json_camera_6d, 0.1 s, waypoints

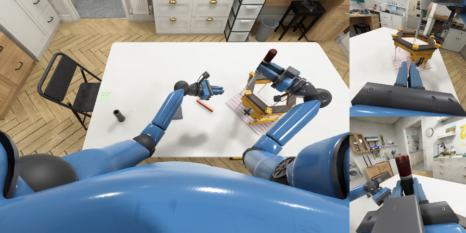R 377 -212 596, -69 -65 31, 73 -62 30, 30. L 242 -137 748, 94 -2 34, 17 89 -42, 10. Base. Head 0 64. Camera 826, 0 -44 -90
{"right": {"position": [0.377, -0.212, 0.596], "rotation": [0.004, -0.437, -0.899, 0.725, -0.618, 0.304], "gripper": 0.030}, "left": {"position": [0.242, -0.137, 0.748], "rotation": [0.298, -0.456, -0.838, 0.174, 0.890, -0.423], "gripper": 0.010}, "base": [0.000, 0.000, 0.000], "head": [0.001, 1.119]}

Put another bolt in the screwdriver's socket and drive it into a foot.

{"right": {"position": [0.395, -0.209, 0.600], "rotation": [0.004, -0.430, -0.903, 0.755, -0.591, 0.285], "gripper": 0.000}, "left": {"position": [0.199, -0.125, 0.774], "rotation": [0.520, -0.444, -0.730, 0.163, 0.890, -0.425], "gripper": 0.010}, "base": [0.000, 0.000, 0.000], "head": [0.004, 1.119]}
